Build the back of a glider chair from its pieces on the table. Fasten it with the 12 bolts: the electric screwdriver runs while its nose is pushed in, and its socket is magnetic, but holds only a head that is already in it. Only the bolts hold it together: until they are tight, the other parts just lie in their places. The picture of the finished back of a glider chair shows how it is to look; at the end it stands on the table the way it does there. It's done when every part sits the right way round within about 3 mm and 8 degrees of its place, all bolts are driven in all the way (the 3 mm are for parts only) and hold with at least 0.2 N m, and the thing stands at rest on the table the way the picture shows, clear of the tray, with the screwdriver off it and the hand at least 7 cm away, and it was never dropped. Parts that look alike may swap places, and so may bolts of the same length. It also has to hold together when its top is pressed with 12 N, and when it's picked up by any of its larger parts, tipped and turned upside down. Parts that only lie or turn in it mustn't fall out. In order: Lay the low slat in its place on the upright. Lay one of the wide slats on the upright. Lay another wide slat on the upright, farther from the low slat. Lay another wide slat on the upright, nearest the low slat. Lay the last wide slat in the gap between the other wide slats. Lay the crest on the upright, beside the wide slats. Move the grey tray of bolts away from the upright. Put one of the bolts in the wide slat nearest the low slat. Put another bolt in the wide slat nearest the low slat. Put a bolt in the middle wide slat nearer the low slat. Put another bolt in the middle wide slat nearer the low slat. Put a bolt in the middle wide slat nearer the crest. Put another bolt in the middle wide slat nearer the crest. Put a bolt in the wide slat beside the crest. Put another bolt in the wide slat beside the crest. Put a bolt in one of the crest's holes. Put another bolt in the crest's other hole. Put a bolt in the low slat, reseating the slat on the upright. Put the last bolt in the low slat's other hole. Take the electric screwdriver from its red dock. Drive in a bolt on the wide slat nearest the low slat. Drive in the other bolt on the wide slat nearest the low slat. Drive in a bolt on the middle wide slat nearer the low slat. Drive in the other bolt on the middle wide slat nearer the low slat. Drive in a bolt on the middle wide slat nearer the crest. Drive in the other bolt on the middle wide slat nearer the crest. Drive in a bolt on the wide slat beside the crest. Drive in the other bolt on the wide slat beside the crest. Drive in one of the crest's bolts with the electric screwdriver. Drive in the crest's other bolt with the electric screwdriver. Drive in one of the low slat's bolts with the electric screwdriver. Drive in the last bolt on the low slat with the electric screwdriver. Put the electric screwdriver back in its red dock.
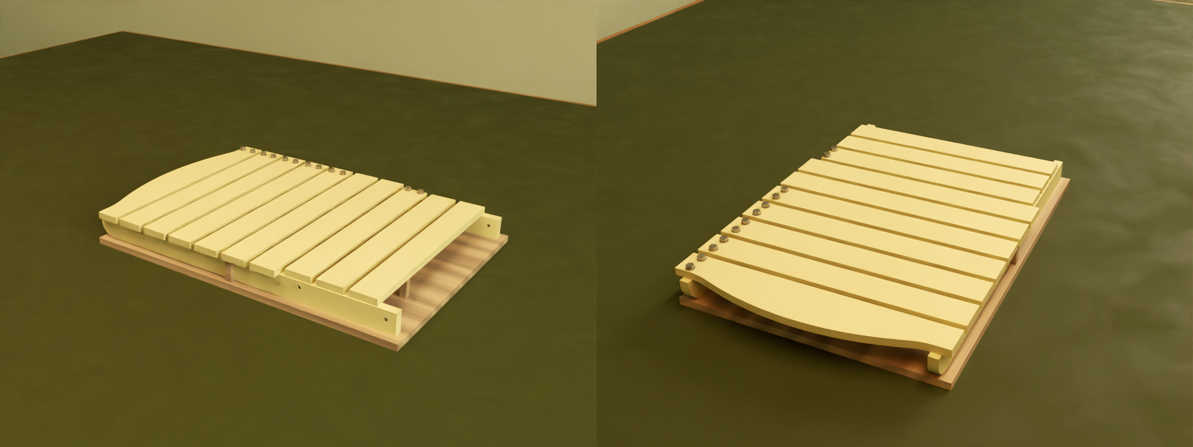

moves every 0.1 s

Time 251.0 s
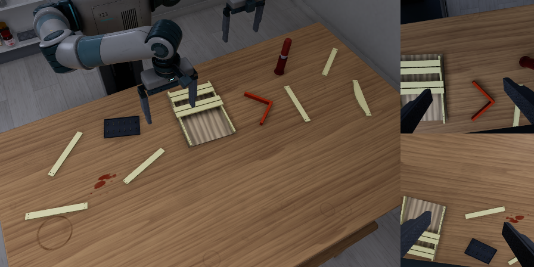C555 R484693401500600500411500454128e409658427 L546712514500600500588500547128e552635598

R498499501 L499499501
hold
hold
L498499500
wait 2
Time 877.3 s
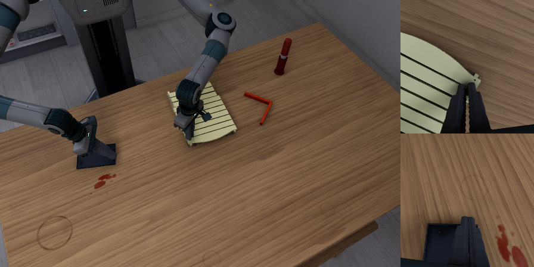C555 R425777412550587502504500400000e310710437 L496774434501600500447501415006e525703514

L500501501500500500506
R500501501
R501503502
R501505502
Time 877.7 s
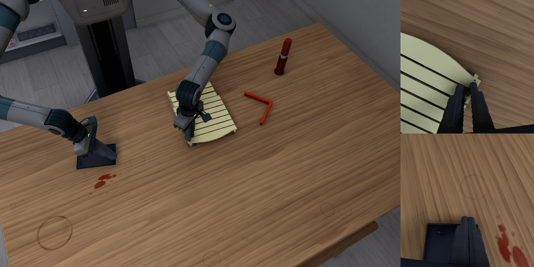C555 R425778412550587502504500400000e310710437 L496775434501600501447501415012e525703514

R501505502
R500504502 L500497502
R500504501 L500495501
R499502501 L500492501
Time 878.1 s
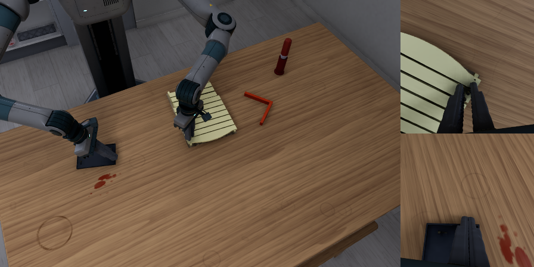C555 R425780412550587502504500400000e311711438 L496774434501600501447501415012e525702514

R499501501 L499489502500499500500
R498500501 L494485504500496500500
R498500501 L488482507500493500524
R497499501 L480478510500489500500
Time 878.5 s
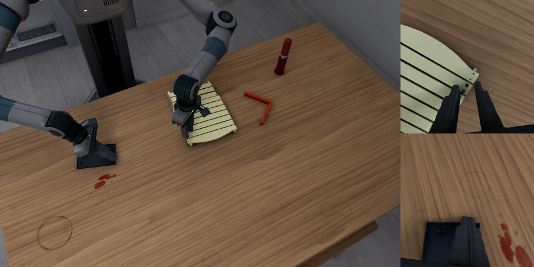C555 R424780412550587502504500400000e310712438 L494769435501600500452501412037e525701514

R497499501 L472476513500484500500
R497499501 L463474517500479500500
R498499501 L455474520500474501500
R498499501 L451475522500472501500
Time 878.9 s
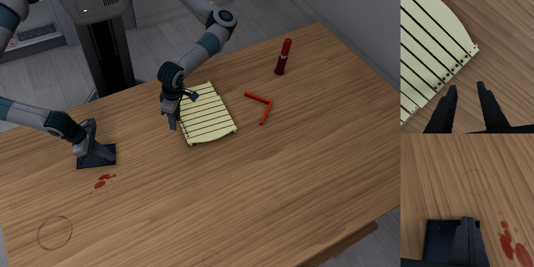C555 R423780412550587502504500400000e309711438 L480760441501600500477500403036e525699513

L451478523500472501500
L456484521501475500500e489500489
R500498502 L463491518501479500500e491494489
L473497513501484500500
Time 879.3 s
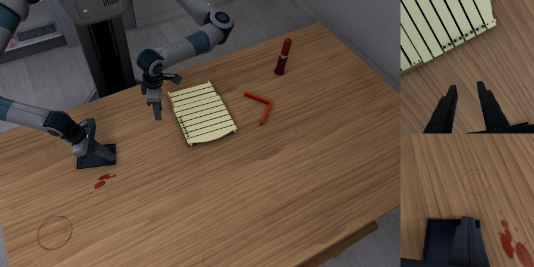C555 R423780412550587502504500400000e309712438 L465755447501600500507500400036e522699510

R500496501 L481502510501489501500
R500495501499499500500 L490504506
R501493501498497501509 L496505504500498501500
R501493501496494501500 L499504502
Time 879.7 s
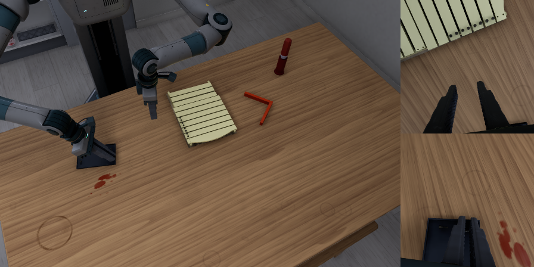C555 R423779412549587502506498400008e309711438 L461756449500600500514500401036e521700509

R500492501492489501500
R500493501488483501500 L500500501500500500500
R499494501484477502500e503491496
R499496501481472503500
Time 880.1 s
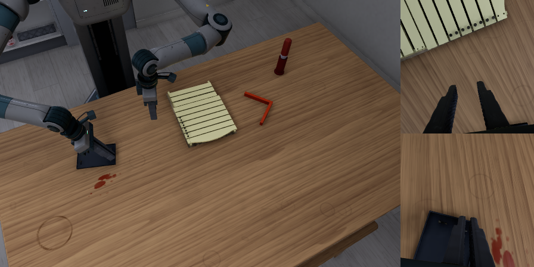C555 R423777412548588499528484405008e309709437 L461757449500600500514500401036e520700509

R500497500478468504500
R500498500477466504500
R500498501477465505500
R500498500477464505500
